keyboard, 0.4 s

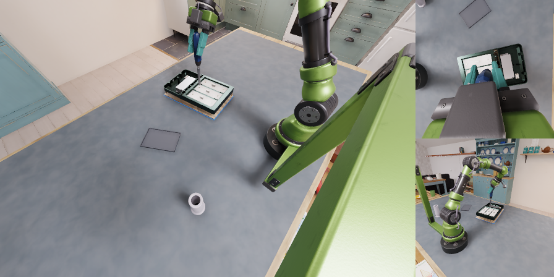R -48 293 596, -29 87 -41, -81 1 58, 33. Camera 533, 0 84 55, 100 0 0

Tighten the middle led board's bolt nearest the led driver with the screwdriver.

> a1 f5 w9 e1 x32
